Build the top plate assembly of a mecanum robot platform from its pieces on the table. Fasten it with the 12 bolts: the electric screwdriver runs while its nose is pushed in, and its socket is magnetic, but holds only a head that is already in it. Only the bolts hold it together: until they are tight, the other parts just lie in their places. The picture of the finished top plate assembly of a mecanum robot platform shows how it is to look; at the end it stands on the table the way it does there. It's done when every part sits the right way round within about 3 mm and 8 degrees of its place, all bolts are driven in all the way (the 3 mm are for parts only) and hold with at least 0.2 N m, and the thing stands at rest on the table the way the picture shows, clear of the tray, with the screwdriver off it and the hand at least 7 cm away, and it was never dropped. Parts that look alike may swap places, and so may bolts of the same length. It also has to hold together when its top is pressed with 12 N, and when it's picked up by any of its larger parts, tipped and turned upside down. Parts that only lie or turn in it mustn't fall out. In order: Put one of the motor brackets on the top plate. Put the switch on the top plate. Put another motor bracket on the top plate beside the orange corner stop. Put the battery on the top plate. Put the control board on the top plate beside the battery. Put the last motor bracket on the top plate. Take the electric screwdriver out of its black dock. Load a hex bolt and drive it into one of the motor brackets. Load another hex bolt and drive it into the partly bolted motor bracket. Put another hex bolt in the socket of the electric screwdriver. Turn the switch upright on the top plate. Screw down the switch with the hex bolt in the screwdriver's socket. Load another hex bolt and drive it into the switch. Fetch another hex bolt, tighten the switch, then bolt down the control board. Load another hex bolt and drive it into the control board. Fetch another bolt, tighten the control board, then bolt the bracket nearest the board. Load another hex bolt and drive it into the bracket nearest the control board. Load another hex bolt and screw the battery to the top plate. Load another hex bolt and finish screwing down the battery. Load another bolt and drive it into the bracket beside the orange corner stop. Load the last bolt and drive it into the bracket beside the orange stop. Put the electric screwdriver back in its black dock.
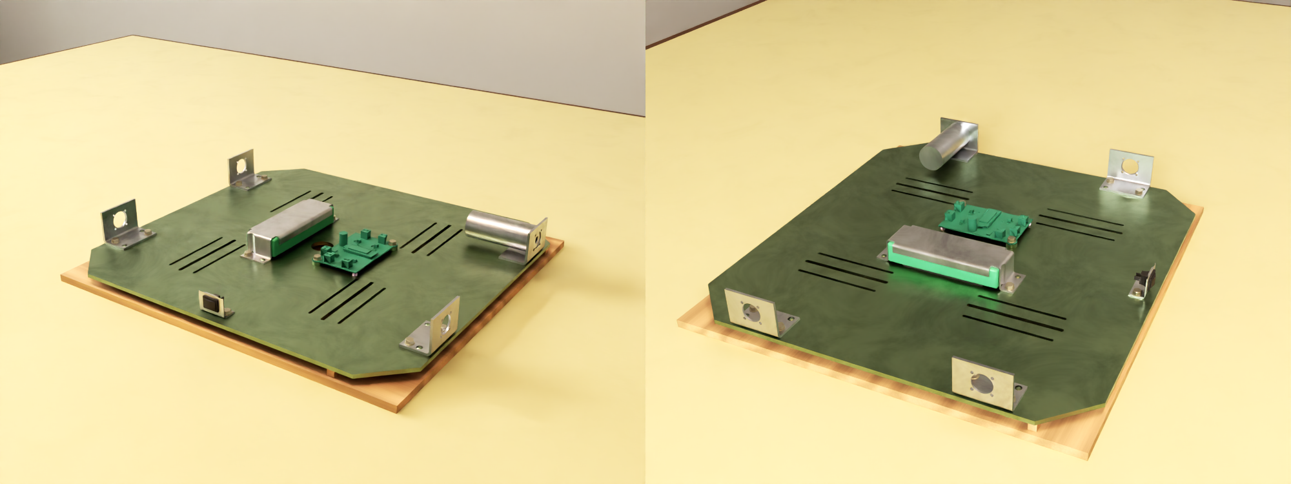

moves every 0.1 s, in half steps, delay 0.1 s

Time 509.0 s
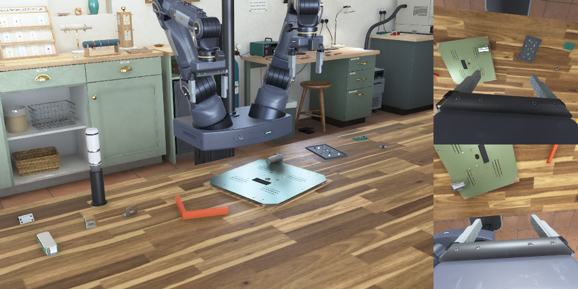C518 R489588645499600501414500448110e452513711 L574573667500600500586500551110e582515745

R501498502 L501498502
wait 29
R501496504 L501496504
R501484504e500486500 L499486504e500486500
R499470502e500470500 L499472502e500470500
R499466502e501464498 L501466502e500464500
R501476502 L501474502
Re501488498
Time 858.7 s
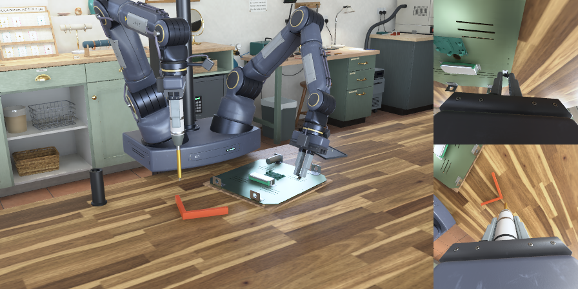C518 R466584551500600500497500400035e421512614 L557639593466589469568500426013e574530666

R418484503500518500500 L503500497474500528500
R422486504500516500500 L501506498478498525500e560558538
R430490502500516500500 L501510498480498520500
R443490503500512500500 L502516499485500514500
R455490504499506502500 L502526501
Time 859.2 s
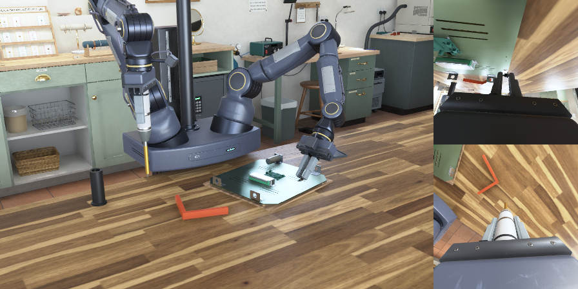C518 R445581551500600500481500402035e415509623 L558640592448570451568500427013e592545678

R468490502 L501528502
R480494501 L498522501
R488494503 L499512502
L501504502
R499496502
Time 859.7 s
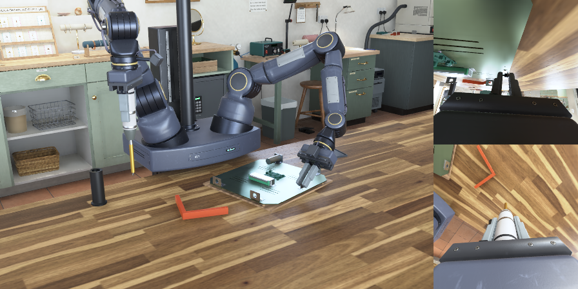C518 R437579552499600500479500402035e414509626 L558646592446567450568500427013e596552678

hold
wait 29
L499500502
L499502502
L499504502
L499504502
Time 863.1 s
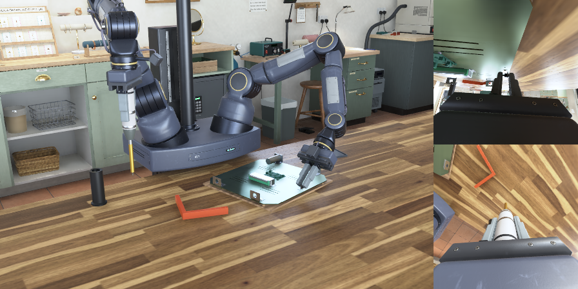C518 R437579552499600500479499402035e414509626 L558646592446567450568500427013e596552678

L499504502
hold
L498500501
L498500501
L499502502
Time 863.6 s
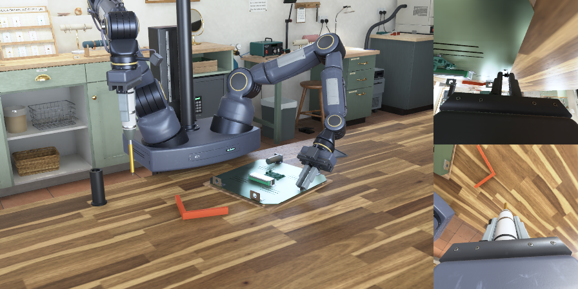C518 R437579552499600500479499402035e414509626 L558647592446567450568500427013e596553678

hold
hold
hold
hold
hold
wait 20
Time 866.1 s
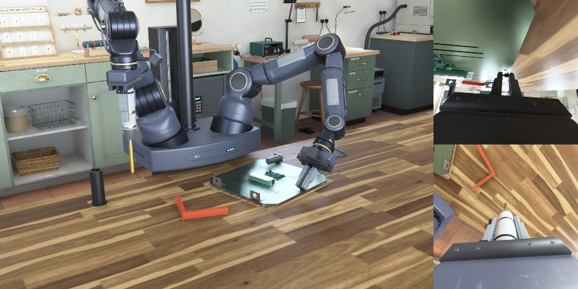C518 R437579552499600500479499402035e414509626 L558648592446567449568500427013e596553678

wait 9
L501500502
hold
hold
L501498504
hold
L501500502
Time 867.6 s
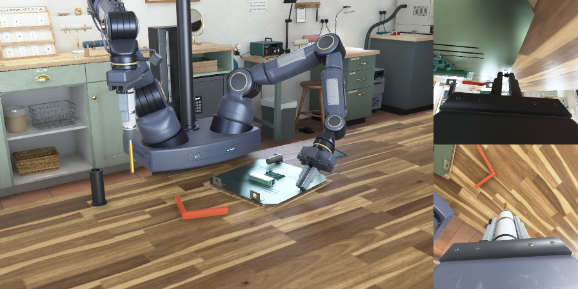C518 R437579552499600500479499402035e414509626 L558647592446567450568500427013e596553678

hold
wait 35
L500500500500500500490
hold
L499498502500500500514
L499498502499500498504
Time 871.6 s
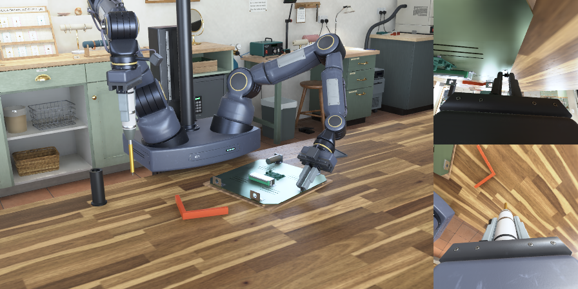C518 R437579552499600500479499402035e414509626 L559647592445567450568500427013e596553678

hold
hold
hold
hold
hold
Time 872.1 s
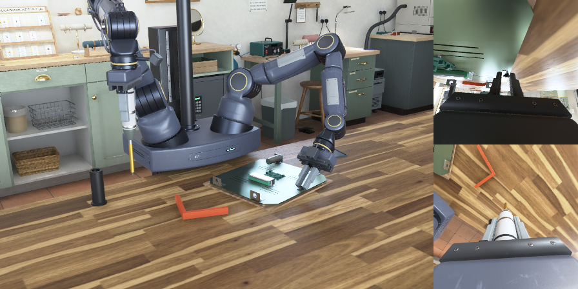C518 R437579552499600500479499402035e413509626 L558647592446567450568500427017e596553678

L501498504
L504498507
hold
hold
L501500502
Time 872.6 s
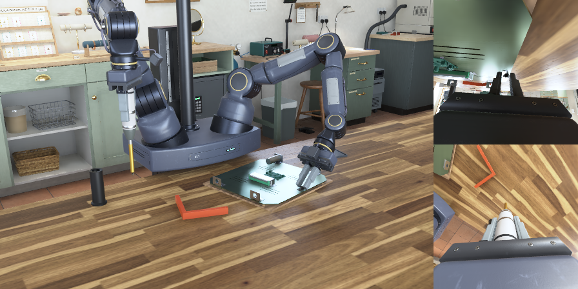C518 R437579552499600500479499402035e414509626 L559647593446567450568500427017e596553678

hold
hold
hold
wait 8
R507498504
R519500509500502500500
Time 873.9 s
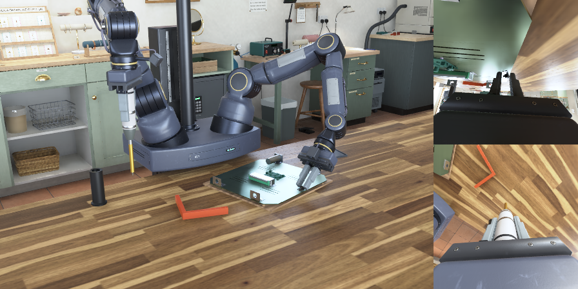C518 R437579552499600500479499402035e414509626 L559648593446567450568500427017e596553678

R544504517500504500500
R569508527500506500500
R587508533500510500500
R592508534499512498500
R596508535501512498500
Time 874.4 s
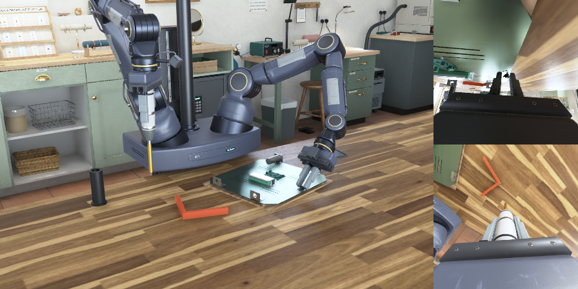C518 R452582557499600500473499404035e415509624 L559648593446567450568500427017e596553678

R597508536502512499500
R601508537500512500500
R600504535499512498500
R600504535499510498500
R596506535500510500500
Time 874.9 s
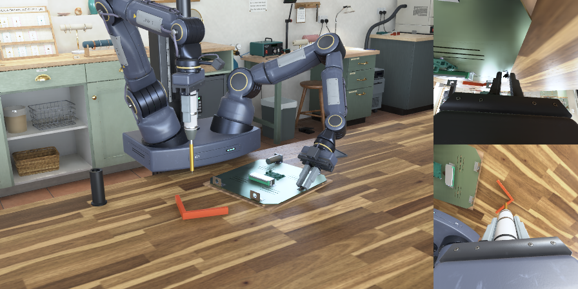C518 R479585566499600500462500407035e422510617 L559648593446567450568500427017e596553678

R598508534500512500500
R596508535499512498500
R594506535499512498500
R599506538500512500500
R599508536500512500500
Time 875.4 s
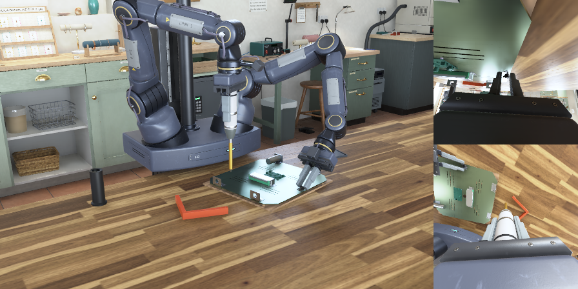C518 R507587575499600500452499412035e438513609 L559648593446567450568500427017e596553678

R595510537501512498500
R595514537501512498500
R592516534499512498500e579530487
R592520534499514498500
R587524533499514498500
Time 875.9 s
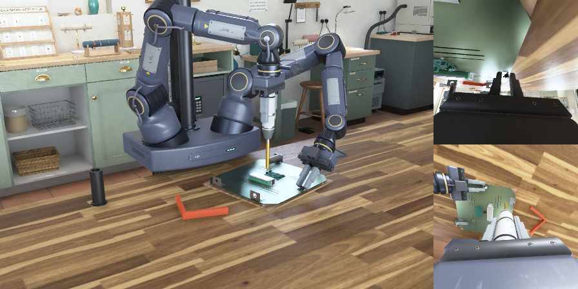C518 R534592584499600500442500418035e460519605 L559648593446567450568500427017e596553678

R583532532500514500500
R574540528500514500500
R548544518499510498500
R520544507
R504534501
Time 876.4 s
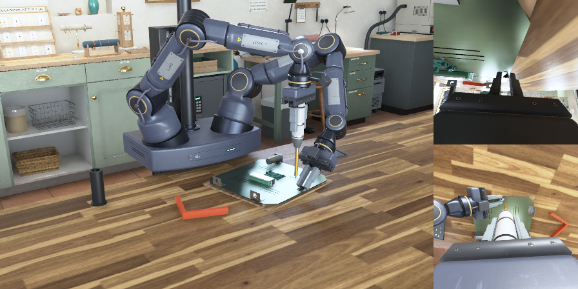C518 R555602592499600500433500426035e479529607 L559648593446567450568500427017e596553678

R498522501500500500500
R497510503
hold
hold
hold
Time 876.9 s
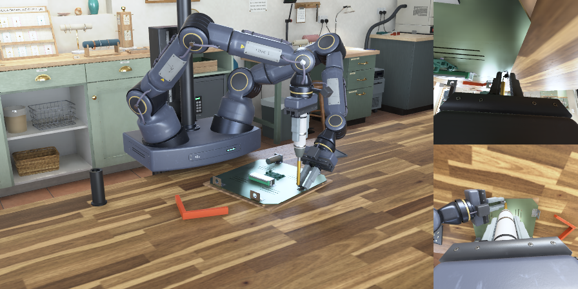C518 R556609592499600500432500426035e481530606 L559648593446567450568500427017e596553678

hold
hold
hold
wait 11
R498498501
R498502501
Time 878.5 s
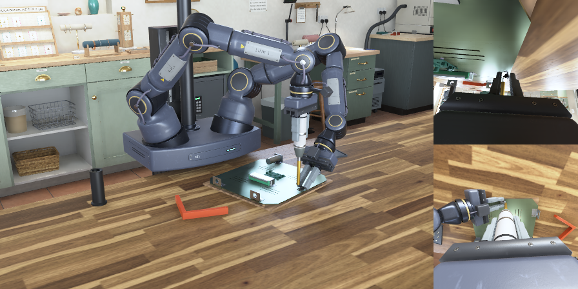C518 R556608592499600500432500426035e481530606 L559648593446567450568500427017e596553678

R498506501
R498506501
R498504501
R498500501
R500498500
